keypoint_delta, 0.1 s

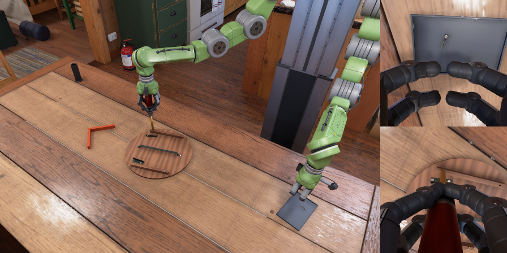R -186 781 983, 0 100 0, 100 0 -1, 0, tips 20 -5 145, 18 6 145, -18 8 145, -18 -11 146. L 414 879 584, -1 100 1, -70 0 -72, 5, tips 19 10 131, 18 -11 131, -18 -10 131, -18 11 131. Base. Camera 1710, 0 68 74, 100 0 0

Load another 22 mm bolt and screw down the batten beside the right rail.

R501505501500500501500500501t499508496i500487494m500487494r500514493 L500500500496500497503500503t500500500i500500500m500500500r500500500 B500500500
